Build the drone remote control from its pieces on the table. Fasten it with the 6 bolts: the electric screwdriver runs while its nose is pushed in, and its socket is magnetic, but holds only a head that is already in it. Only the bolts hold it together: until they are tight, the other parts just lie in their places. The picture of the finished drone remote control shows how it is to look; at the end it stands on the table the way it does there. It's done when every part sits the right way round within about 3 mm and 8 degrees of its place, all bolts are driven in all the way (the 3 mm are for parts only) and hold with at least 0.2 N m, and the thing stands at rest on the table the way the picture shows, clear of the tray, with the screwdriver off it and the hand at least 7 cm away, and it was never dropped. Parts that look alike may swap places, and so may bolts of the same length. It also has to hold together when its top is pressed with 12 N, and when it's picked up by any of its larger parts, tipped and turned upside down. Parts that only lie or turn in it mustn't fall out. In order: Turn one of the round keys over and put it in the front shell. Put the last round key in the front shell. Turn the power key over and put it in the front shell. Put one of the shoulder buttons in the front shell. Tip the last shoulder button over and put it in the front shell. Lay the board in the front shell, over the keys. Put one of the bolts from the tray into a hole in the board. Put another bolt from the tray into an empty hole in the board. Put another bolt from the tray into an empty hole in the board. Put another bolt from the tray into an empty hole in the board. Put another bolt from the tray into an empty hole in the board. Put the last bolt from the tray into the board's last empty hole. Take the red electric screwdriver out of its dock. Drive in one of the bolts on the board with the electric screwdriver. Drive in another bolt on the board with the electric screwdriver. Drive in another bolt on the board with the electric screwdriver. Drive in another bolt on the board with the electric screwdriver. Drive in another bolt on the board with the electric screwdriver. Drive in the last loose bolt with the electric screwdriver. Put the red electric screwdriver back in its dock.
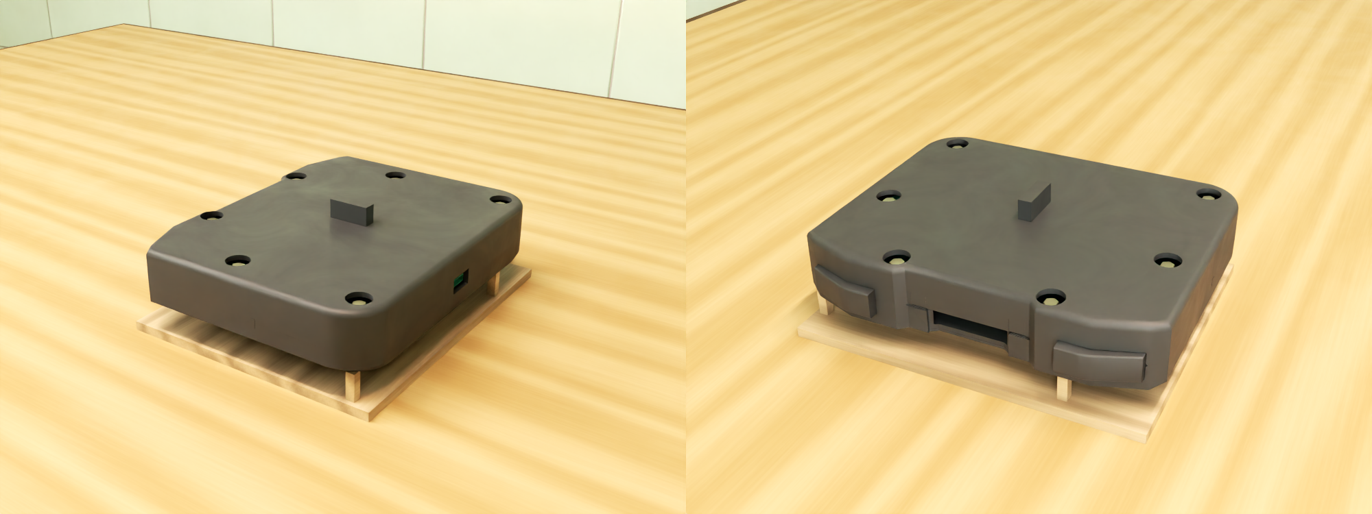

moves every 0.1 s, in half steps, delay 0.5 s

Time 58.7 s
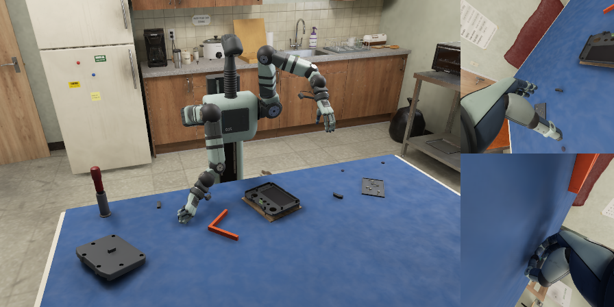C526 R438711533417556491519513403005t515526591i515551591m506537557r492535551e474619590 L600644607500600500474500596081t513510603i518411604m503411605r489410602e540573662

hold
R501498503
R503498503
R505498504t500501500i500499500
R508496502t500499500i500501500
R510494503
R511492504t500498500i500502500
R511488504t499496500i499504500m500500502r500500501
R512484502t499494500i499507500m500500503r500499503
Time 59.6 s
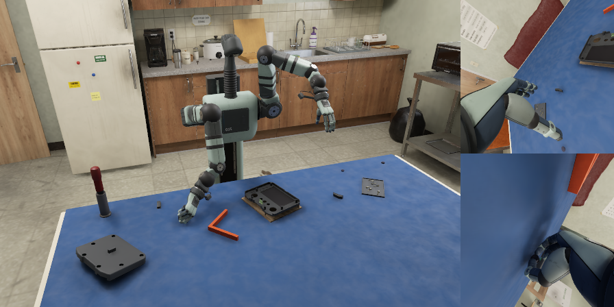C526 R439711533417556491519513403005t515526591i515551591m506537557r492535551e474618590 L600644607500600500474500596081t513510603i518411604m503411605r489410602e540573662

R510480501t499493501i499508500m500500504r500499504
R508478502t499496500
R504478501m500500502r500500502
R501482503
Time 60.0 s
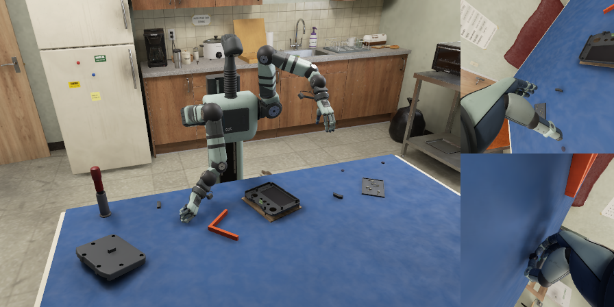C526 R441711533417556491519513403006t515525591i515552591m506537557r492535551e475618591 L600644607500600500474500596081t513510603i518411604m503411605r489410602e540573662

R499490502
hold
hold
hold
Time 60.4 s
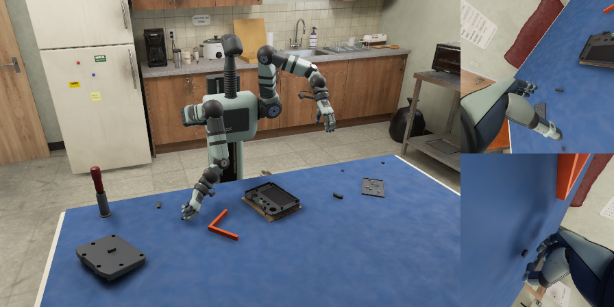C526 R443707533417556491519513403017t514519591i514560591m506537561r492534554e476615593 L600644607500600500474500596081t513510603i518411604m503411605r489410602e540573662

hold
hold
hold
hold
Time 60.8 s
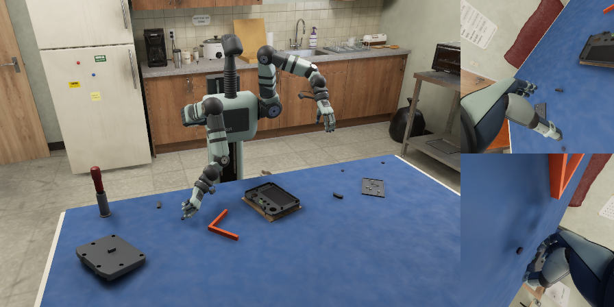C526 R444704533417556491519513403018t514519591i514561591m506537562r492534555e476613594 L600644607500600500474500596081t513510603i518411604m503411605r489410602e540573662

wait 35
R497498501500500494500
R497498501501500484500
R495496503502500475500
R493496502502500469500
R493496502502498463500
R495496503502498463500
R496496501503500465500
R494498500503500465500
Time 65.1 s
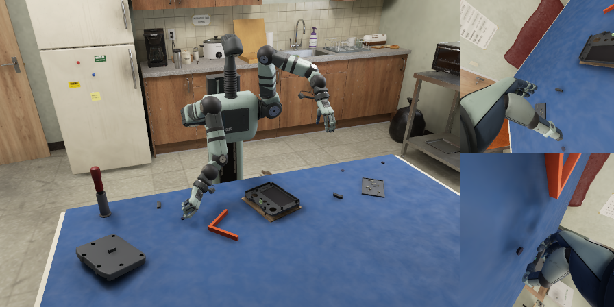C526 R443704533421560492520512403018t514519591i514561591m506537562r492534555e473611594 L600644607500600500474500596081t513510603i518411604m503411605r489410602e540573662

R493498502502498463500
R493498502502498463500
R494498500502500463500
R494500500502500463500
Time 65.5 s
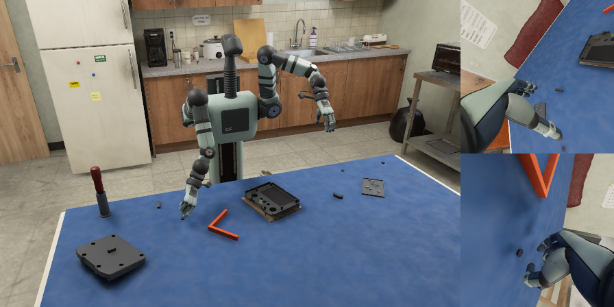C526 R443704534439579492523508403018t514519591i514561591m506537562r492534555e459602594 L600644607500600500474500596081t513510603i518411604m503411605r489410602e540573662

R495500503502498463500
R495500503501498465500
R493500502502500469500
R494500500501500477500
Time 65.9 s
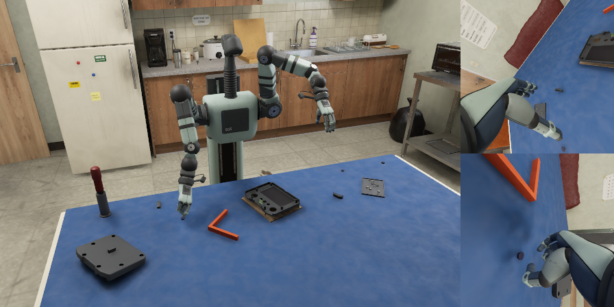C526 R443705533462592493525503403018t514519591i514561591m506537562r492534555e442598595 L600644607500600500474500596081t513510603i518411604m503411605r489410602e540573662

R497500501501500485500
R499500502
hold
hold
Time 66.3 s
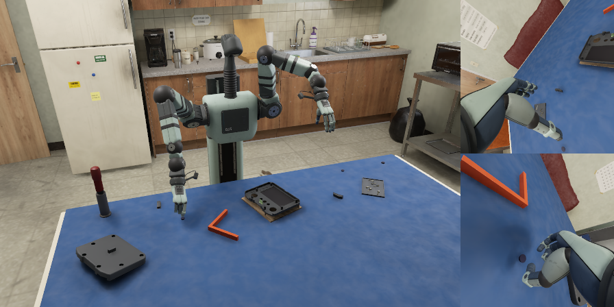C526 R442705534489599495526497403018t514519591i514561591m506537562r492534555e424600598 L600643607500600500474500596081t513510603i518411604m503411605r489410602e540573662

hold
hold
hold
hold
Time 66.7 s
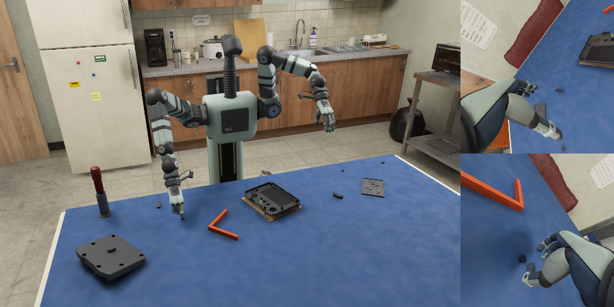C526 R442705533501600495526495403018t514519591i514561591m506537562r492534555e417603599 L599643607500600500474500596081t513510603i518411604m503411605r489410602e540573662

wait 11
Ri500499500
R501502503
R503508503
R503510503
R503510503
R503510503501500498500t500501500
R503508503
R503508503
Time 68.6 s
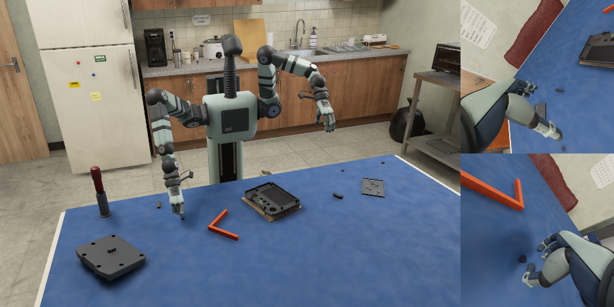C526 R442706533501600495525495403017t514519591i514560591m506537562r492534555e417603599 L599643607500600500474500596081t513510603i518411604m503411605r489410602e540573662

R504508501
R502510501
R501510503
R501510503
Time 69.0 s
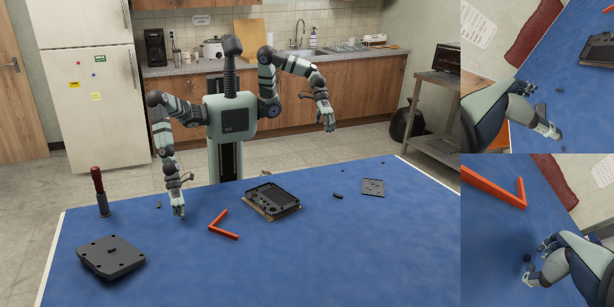C526 R442709534501600496525495403017t514519591i514560591m506537562r492534555e418605598 L600643607500600500474500596081t513510603i518411604m503411605r489410602e540573662

R501508503
R501508503
R501508503
R501498503
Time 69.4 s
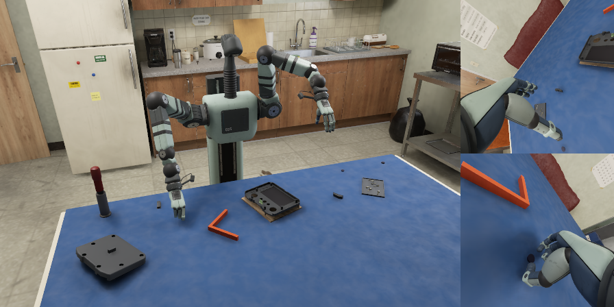C526 R443711534502600496525495403016t514519591i514560591m506537562r492534555e418606597 L600643607500600500474500596081t513510603i518411604m503411605r489410602e540573662

hold
hold
R499498502
hold
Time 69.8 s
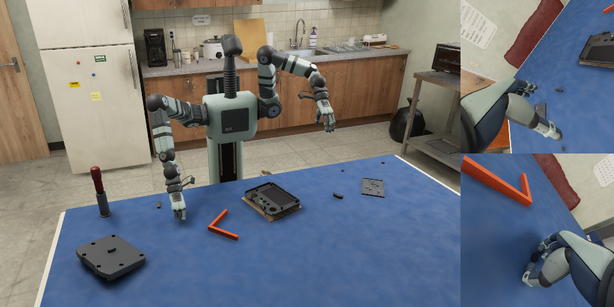C526 R443713534502600496525495403016t514519590i514560591m506537562r492534555e418608596 L599643607500600500474500596081t513510603i518411604m503411605r489410602e540573662

hold
hold
hold
Rt501499500
